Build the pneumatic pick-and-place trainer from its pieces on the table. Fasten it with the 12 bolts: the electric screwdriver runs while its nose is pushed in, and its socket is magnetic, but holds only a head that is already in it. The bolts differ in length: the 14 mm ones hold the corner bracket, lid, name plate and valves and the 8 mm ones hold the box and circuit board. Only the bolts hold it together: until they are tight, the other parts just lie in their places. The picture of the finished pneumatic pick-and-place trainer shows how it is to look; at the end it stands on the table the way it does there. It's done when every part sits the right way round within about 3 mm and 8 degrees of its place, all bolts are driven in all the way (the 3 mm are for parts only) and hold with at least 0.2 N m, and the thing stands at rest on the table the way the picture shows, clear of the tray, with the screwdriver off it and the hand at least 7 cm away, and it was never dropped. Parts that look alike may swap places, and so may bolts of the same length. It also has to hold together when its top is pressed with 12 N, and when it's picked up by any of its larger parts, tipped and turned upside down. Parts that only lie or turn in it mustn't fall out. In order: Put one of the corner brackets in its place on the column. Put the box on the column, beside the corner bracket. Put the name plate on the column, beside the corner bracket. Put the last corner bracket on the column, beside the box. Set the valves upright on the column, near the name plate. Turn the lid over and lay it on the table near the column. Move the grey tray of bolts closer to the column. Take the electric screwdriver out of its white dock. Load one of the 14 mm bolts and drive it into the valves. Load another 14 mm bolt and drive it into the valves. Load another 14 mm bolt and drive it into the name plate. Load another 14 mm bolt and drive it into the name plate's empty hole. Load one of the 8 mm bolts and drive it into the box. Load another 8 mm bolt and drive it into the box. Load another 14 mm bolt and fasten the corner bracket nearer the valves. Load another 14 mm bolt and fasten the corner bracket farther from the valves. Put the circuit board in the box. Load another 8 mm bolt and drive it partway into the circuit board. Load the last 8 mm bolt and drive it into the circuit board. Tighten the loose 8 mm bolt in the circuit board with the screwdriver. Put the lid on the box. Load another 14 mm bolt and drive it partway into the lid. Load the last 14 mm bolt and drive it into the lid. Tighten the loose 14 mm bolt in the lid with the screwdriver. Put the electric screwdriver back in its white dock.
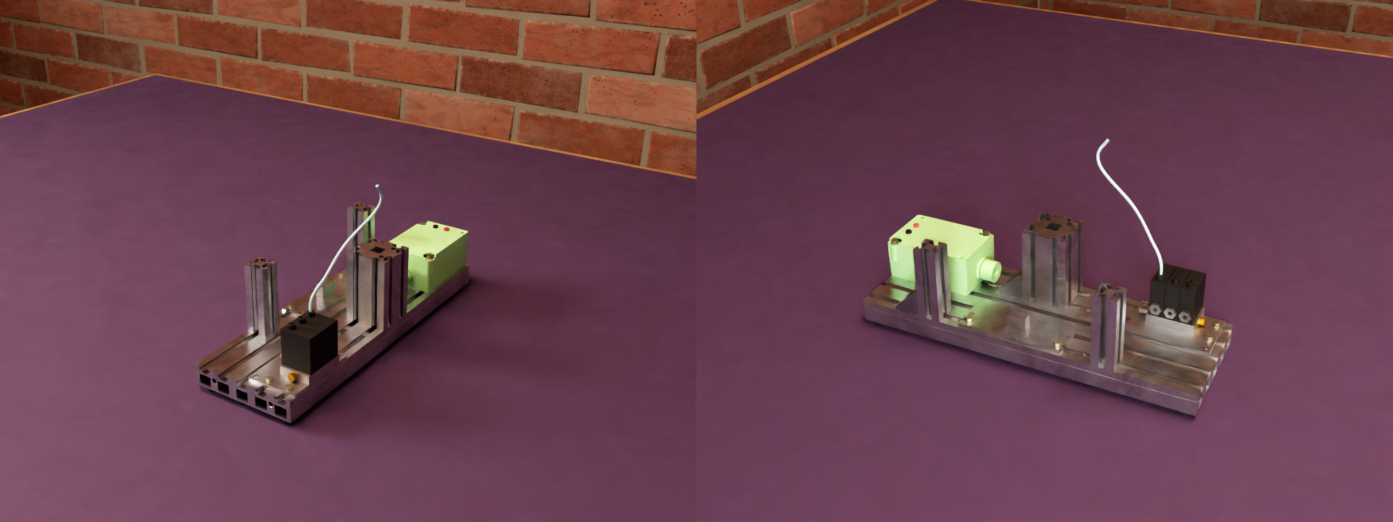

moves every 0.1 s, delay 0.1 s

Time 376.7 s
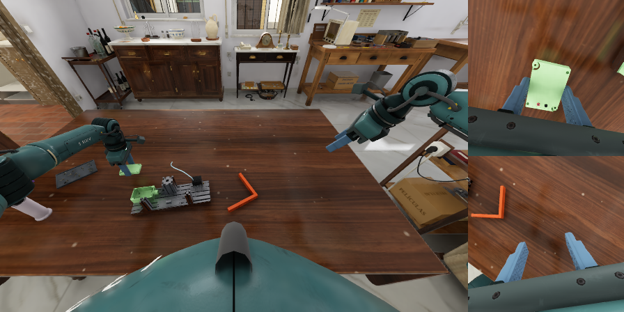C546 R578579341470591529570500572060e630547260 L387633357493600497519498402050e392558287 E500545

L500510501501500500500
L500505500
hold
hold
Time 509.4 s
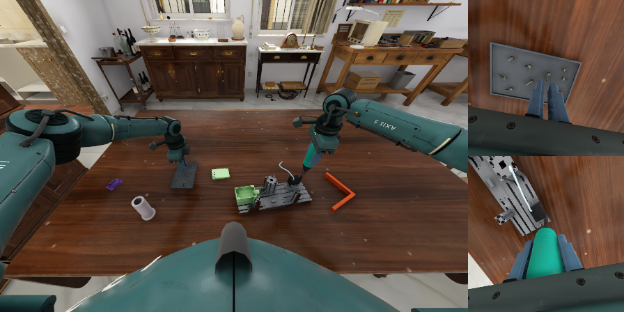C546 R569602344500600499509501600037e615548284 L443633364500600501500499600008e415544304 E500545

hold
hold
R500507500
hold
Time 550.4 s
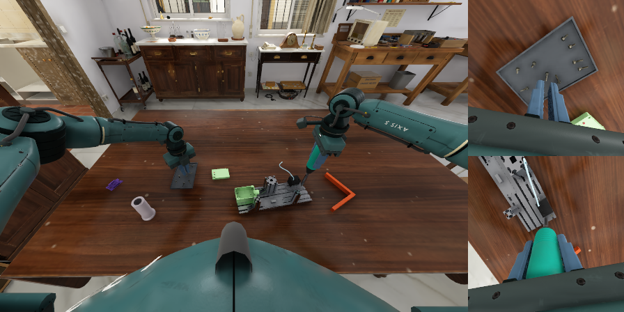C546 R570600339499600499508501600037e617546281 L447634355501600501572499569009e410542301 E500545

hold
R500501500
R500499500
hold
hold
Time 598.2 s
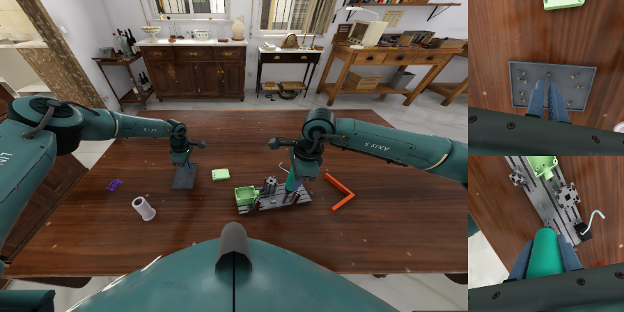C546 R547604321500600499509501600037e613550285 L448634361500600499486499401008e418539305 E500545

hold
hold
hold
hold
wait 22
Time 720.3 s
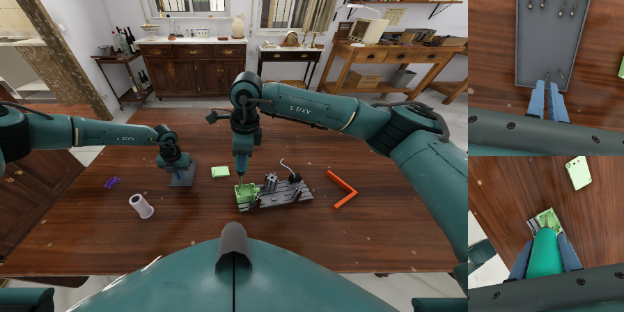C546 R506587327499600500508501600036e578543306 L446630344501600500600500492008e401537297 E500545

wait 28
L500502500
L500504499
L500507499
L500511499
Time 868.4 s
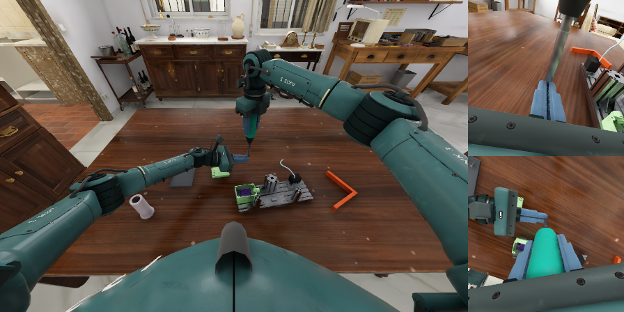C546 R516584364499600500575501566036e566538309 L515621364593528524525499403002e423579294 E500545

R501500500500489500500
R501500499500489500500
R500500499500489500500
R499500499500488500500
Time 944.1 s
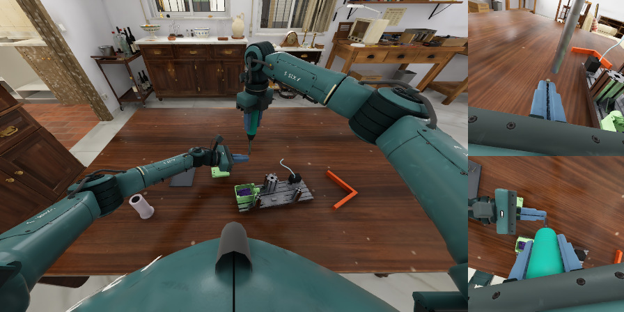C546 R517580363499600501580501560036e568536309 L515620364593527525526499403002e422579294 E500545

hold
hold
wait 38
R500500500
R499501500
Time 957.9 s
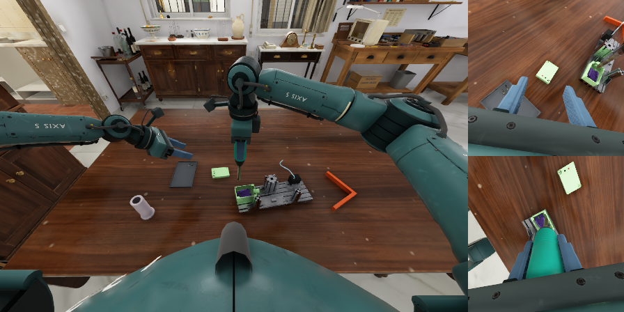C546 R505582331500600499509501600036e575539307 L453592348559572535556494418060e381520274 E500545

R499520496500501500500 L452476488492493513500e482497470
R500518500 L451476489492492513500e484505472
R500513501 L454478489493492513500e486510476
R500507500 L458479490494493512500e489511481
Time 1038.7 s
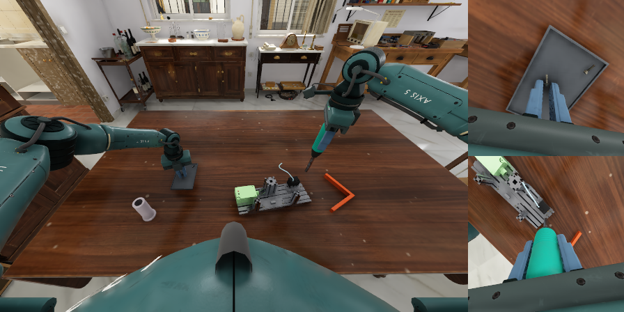C546 R568579339499600500534500594036e616540283 L441642357501600501595499530012e411546302 E500545

L500486501500501500500
L499486501500508500500
L499488500500516500503
L499493501500527500500
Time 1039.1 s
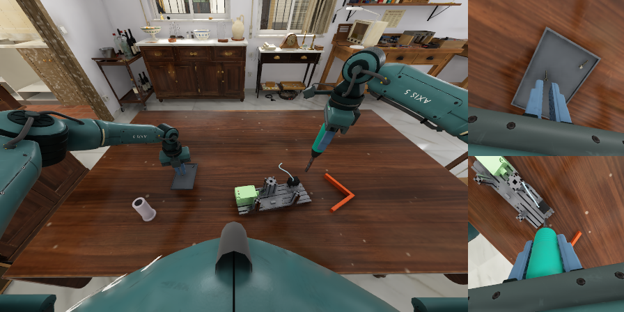C546 R568579339499600500534500594036e616540283 L441636357501600501598499519015e409543301 E500545

L500496502500536500495
L499500502500540500500
L499500502500542500500
L499500502500543500500
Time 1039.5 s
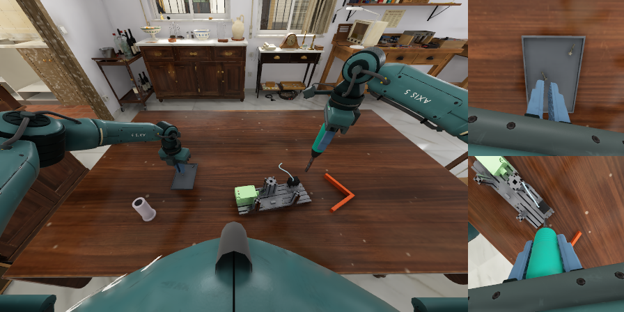C546 R568579339499600500534500594036e616540283 L441635358501600500593499464009e409544301 E500545

L499500502500542500500
L499500502500542500500
L499500502500542500500
L499500502500542500500
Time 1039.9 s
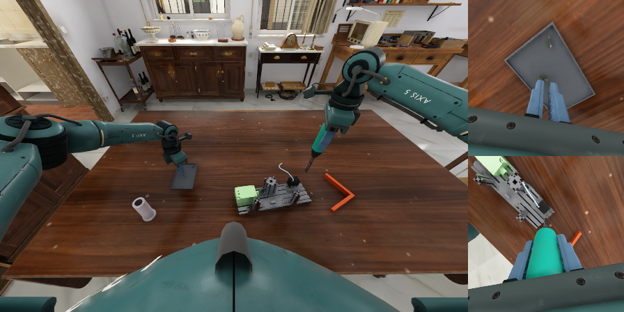C546 R568579339499600500534500594036e616540283 L441635359501600500556499417009e409546301 E500545

L499500502500542500500
L499501502500542500500
L499500502500542500500e502500501
L499500502500542500500
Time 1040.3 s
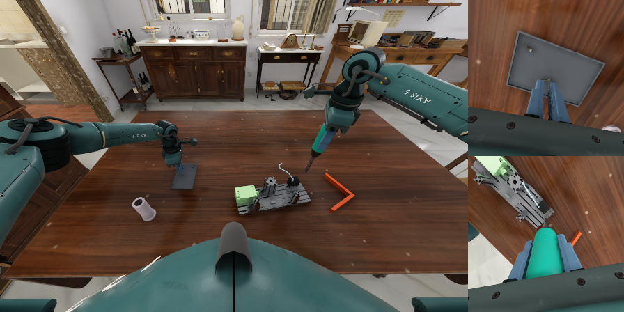C546 R568579339499600500534500594036e616540283 L440636360500600499498499400009e409547301 E500545

L499499503500543500500
L499500502500543500500
L499500502500542500500
L499500502500541500500
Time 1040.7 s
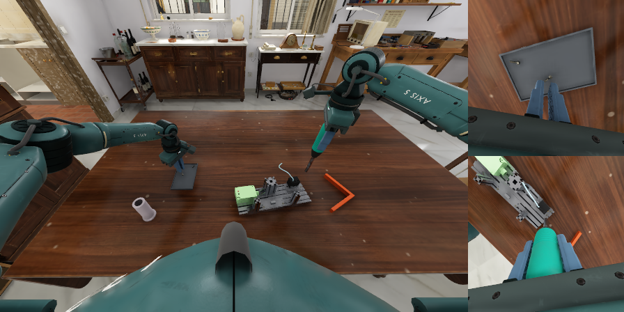C546 R568579339499600500534500594036e616540283 L440635361500600499440499420009e409548301 E500545

L500500502500539500500
L499500501500531500500
L499500500500521500500
L499500500500511500500
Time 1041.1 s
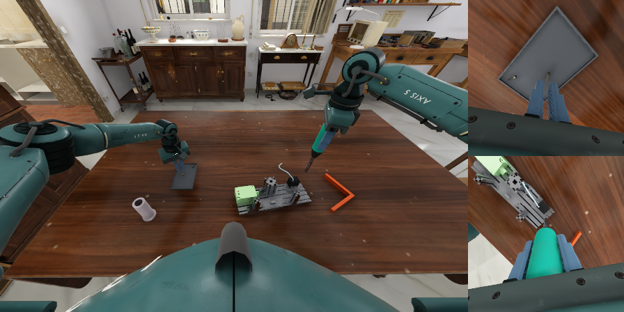C546 R568579339499600500534500594036e616540283 L440635362499600499413499451009e410549301 E500545

hold
hold
hold
hold
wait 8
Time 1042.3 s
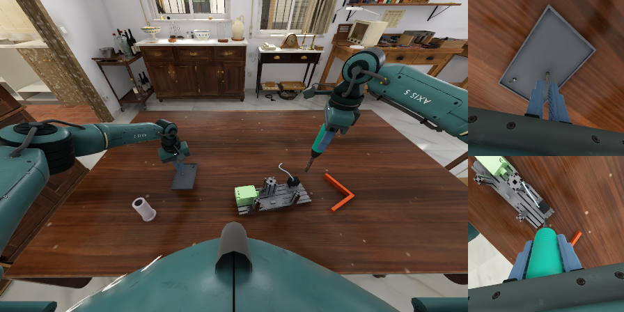C546 R568579339499600500534500594036e616540283 L440636362499600499410499457009e410549301 E500545

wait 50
L500501500
L500503500
L501506500
L501510500
L500513499
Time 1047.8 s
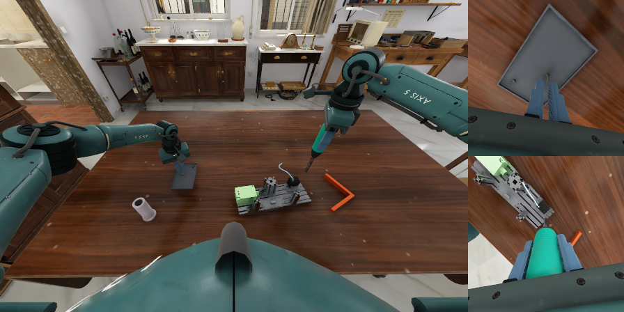C546 R568579339499600500534500594036e616540283 L440638362499600499410499457009e411550301 E500545

L499512499
L500509499
L500506500
L500504500
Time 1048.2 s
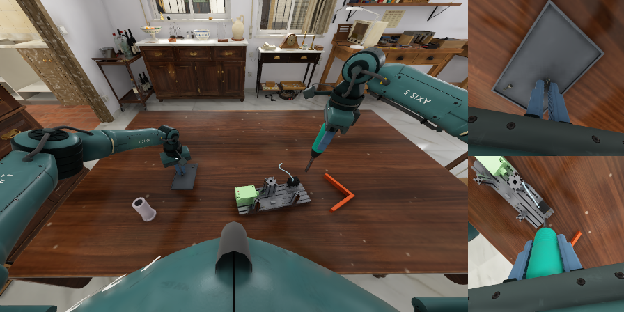C546 R568579339499600500534500594036e616540283 L440642362499600499410499457009e412553301 E500545

L500502500
L500501500500500500491
hold
hold
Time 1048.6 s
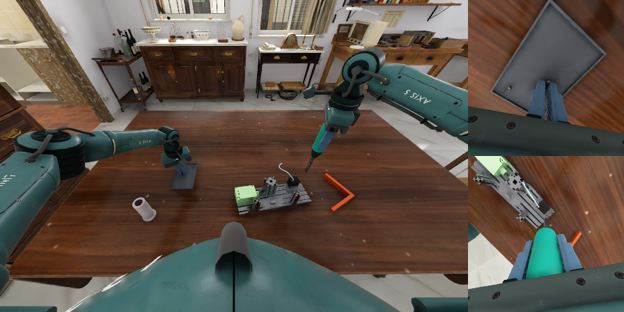C546 R568579339499600500534500594036e616540283 L440642362499600499410499457002e412553301 E500545

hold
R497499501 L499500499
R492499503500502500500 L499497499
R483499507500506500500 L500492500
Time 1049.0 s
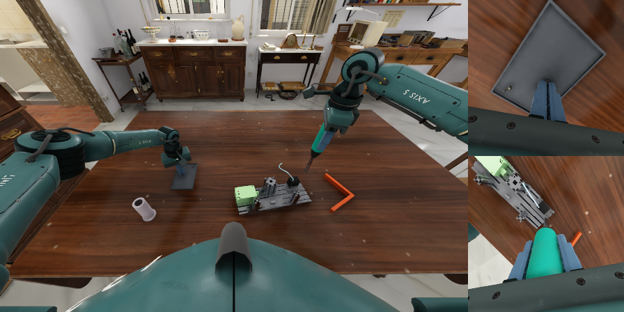C546 R567579340499600500534501594036e616540283 L440642362499600499410499457002e412553301 E500545

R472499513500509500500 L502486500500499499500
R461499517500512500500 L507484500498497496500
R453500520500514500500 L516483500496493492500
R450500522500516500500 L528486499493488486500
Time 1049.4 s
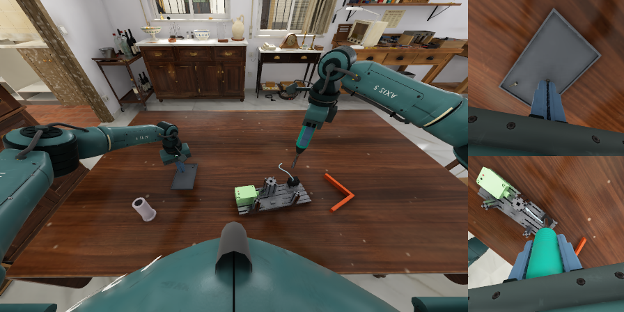C546 R551579347499600500550501587036e604540294 L443636362505600497412503452002e411550301 E500545

R450500523500516500500 L542490498491483479500
R451500523500516500500 L551494498489480474500
R450500523500516500500 L556495499487477472500e513519501
R453501522501515500500 L558494500486476471500
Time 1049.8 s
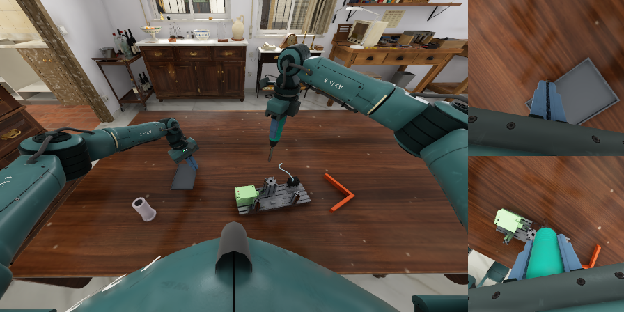C546 R531580356499600499569502572036e584539305 L463632361541591488433520428002e415556301 E500545

R459503519501513500500 L558493501487476470500
R470506514501510500500 L557492502487476470500
R481509509501506500500 L557492503487475470500
R492510505500503500500 L557492503487475470500
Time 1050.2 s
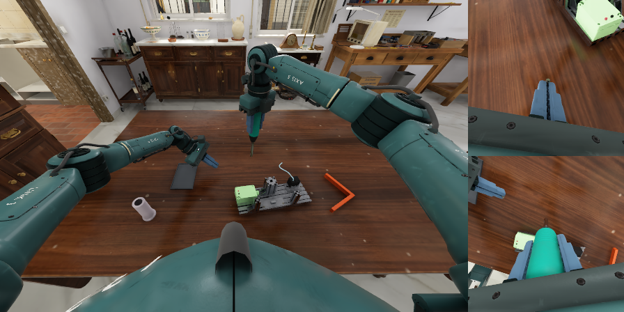C546 R518582362499600500579501562036e571538308 L484629362574567492468525409002e419564300 E500545

R498508502 L557492503486475470500
R500505500 L552492504487477472500
L546493503489479475500
L535495503492483480500
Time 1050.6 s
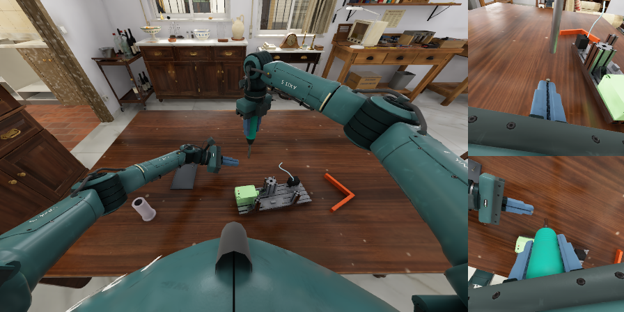C546 R516585363499600499580501560036e568540309 L507626363594531512509510401002e424578295 E500545

L524496502494488486500
L514498502497493492500
L506499501499497496500
hold
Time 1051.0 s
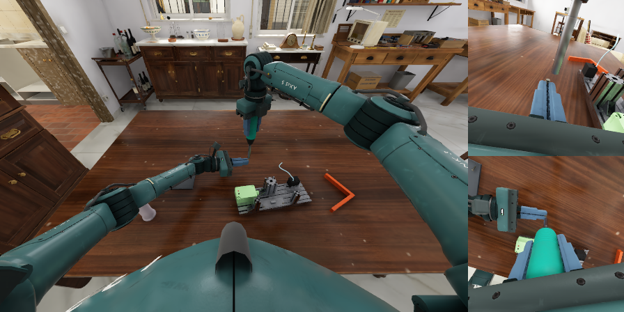C546 R516585363499600499580501560036e568540309 L516625364596515525525499403002e430587290 E500545

hold
L500500499500500501500
hold
hold
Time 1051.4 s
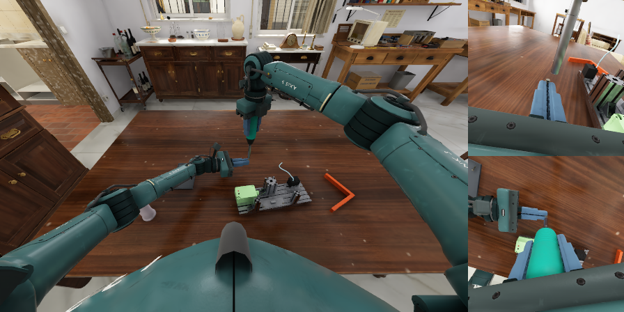C546 R516585363499600499580501560036e568540309 L516625364596515525525499403002e430588289 E500545

hold
hold
hold
hold
hold
hold
L500499500
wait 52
R500500500
R499501501
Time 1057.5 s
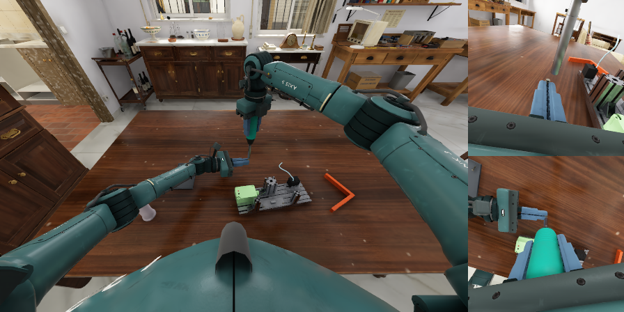C546 R516585363499600499580501560036e568540309 L516625364596515525525500403002e429587290 E500545

R499503503
R499504503
R499504502
R499502501
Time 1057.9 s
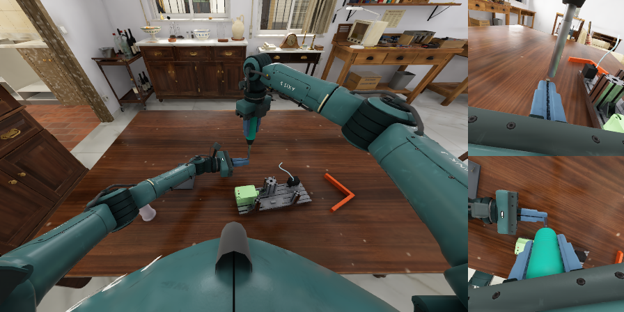C546 R516587364499600499580501560036e567541309 L516625364596515525525500403002e429587290 E500545

R500501500
R501500500
R501500500
hold
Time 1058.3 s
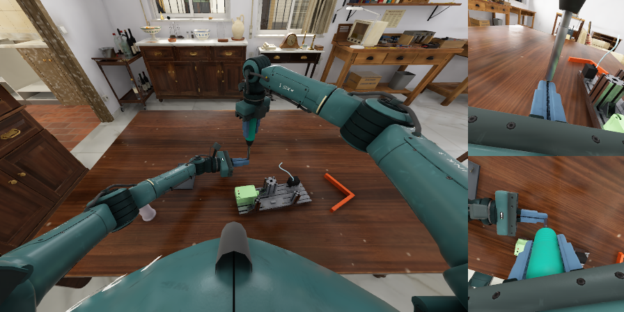C546 R516588364499600499580501561036e566541309 L516625364596515525525500403002e429587290 E500545

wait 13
R500499500
R500500500
R500500500500499500500
R500500500500496500500
R500500500501493500500
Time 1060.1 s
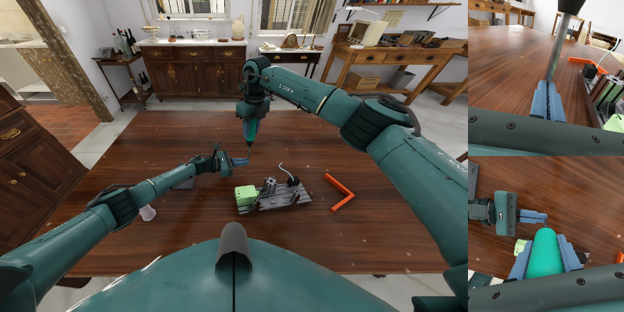C546 R516589364499600499579501561036e566541309 L516625364596515525525500403002e429587290 E500545

R500500500501491500500
R500499500500489501500
R500499500500489500500
R500499500501489500500
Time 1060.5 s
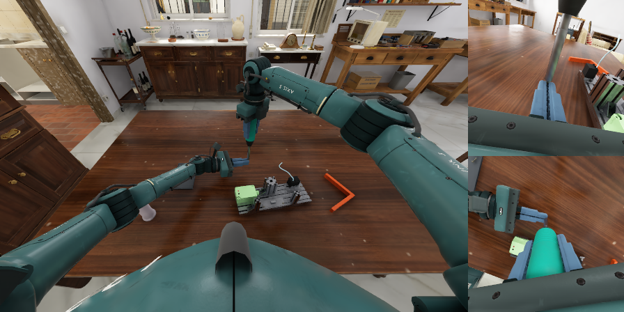C546 R516589364499600499569502572036e566541309 L516625364596515525526499403002e429587290 E500545

R499499500501489500500
R500499500500488501500
R500499500500488500500
R499499500500489500500
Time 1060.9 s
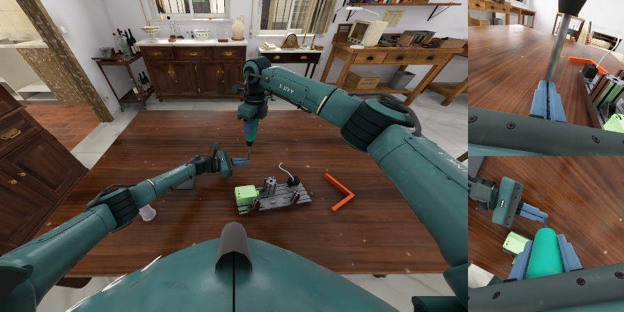C546 R516589364499600499556501583036e567541309 L516625364596515525526499403002e429587290 E500545

R499499500500489500500
R499499499500489501500
R500499499500489501500
R500499500500488501500
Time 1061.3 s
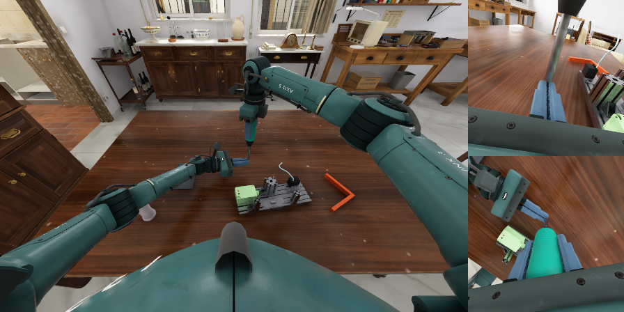C546 R516589364499600499542501591036e567541309 L516625364596515525525500403002e429587290 E500545

R499499500500488500500 L500499500
R499499500500489500500
R499499499500489500500
R500500500500489501500
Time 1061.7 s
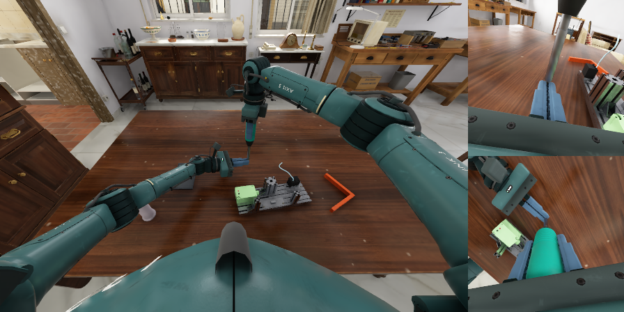C546 R516589364500600499527501596036e566541309 L516625364596515525525500403002e429587290 E500545

R500499500500488501500
R500499500500489501500
R500498499500489501500
R500498499500488500500
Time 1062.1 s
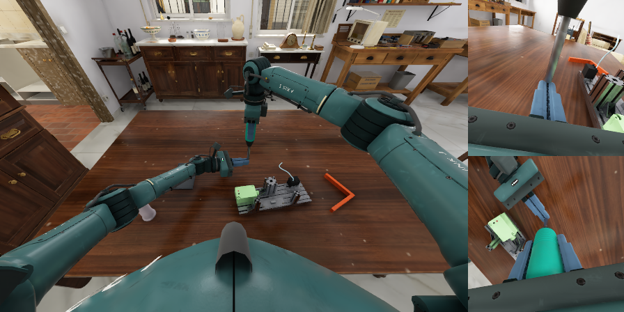C546 R516589364499600499512501599036e566541309 L516625364596515525526500403002e429587290 E500545

R499499500500488500500
R499499500499489500500
R500499500499489501500
R500498499500489501500
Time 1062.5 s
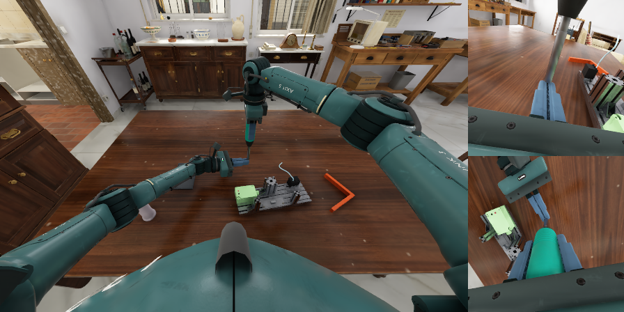C546 R516589364500600498494502600036e566540309 L516625364596515525525499403001e429587290 E500545

R500498499500489501500
R499499499500491500500
R500499500499494500500
hold
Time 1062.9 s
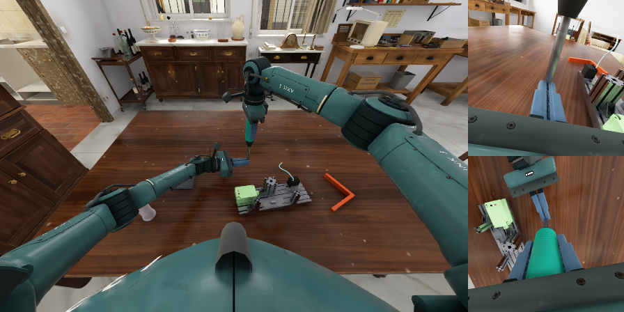C546 R516589364500600499480501598036e566540309 L516625364596515525525500403002e429587290 E500545

R500499499
hold
R500500499
hold
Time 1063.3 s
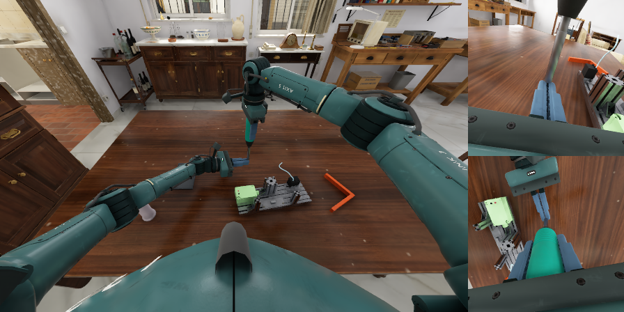C546 R516589364500600499478501598036e566540309 L516625364596515525525500403002e429587290 E500545

hold
hold
hold
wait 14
L500500500500500499515
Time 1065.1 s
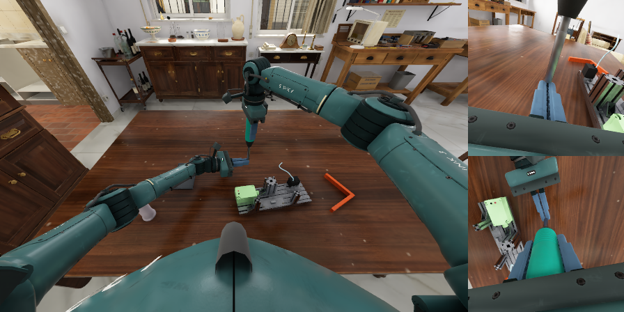C546 R516589364500600499478501598036e566540309 L516625364596515525525500403002e429587290 E500545

L500500500500500499512
R500499500500499500500 L500501500500500500500
hold
L500500499
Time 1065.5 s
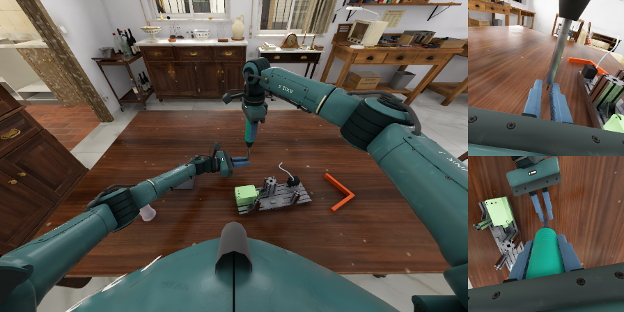C546 R516589364500600498477502597036e566541309 L516625364596515525525499403014e429587290 E500545

L497499499
R500498499 L494499498
L489498497501501501500
R500497499 L485496495502502502500
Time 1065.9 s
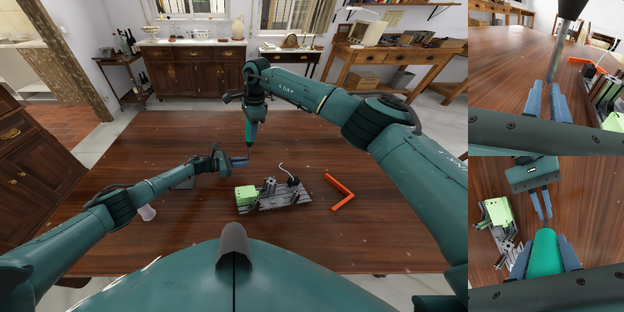C546 R516589364500600499477501597036e566541309 L513625363596515525525500403014e427587289 E500545

R500496498500501500500 L482493495504506505500
R499495495 L482490494508512509500e485479511
R497493488500503500500 L483488495513520514500
R495492480500504500500 L483489496516525519500
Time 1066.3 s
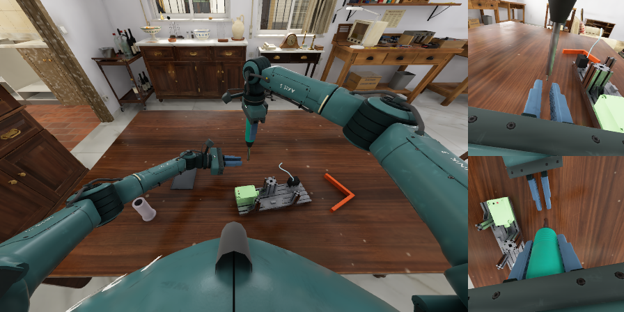C546 R515588362500600499479501598036e568540309 L506621361596525511508513401014e421580293 E500545

R492490470500506500500 L479493497519528522500
R491488464500508501500 L473498499520529522503
R490486460500508501500 L467502501520529522500
R490486460499508500500 L463506503519529523495
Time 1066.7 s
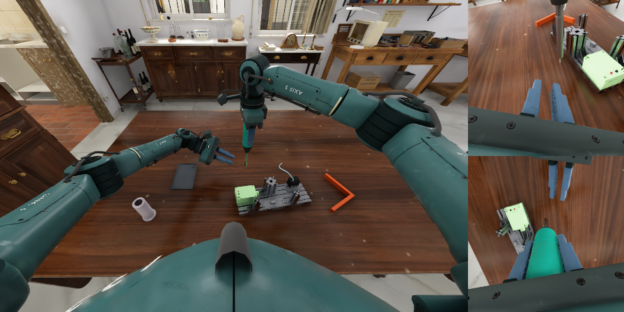C546 R512584348499600500489500599036e575540307 L495620361582555486462535415017e425567301 E500545

R489486459499509500500 L458510504520530524500
R489487460499509500500 L455512505520530523500
R489488461500508500500e505489499 L453513506520530523500
R490491463500508500500 L452513508520529523500
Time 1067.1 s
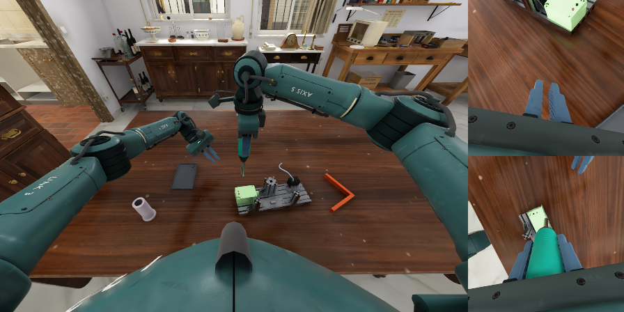C546 R507579331499600499502501600036e578538307 L477625363550583477420535451012e431558305 E500545

R493499470500507500500e503494499 L454512509520529523500
R495509478499505501500 L455512510519529523500
R496517488 L460512510517526520500
R498522494 L465513509515522517500
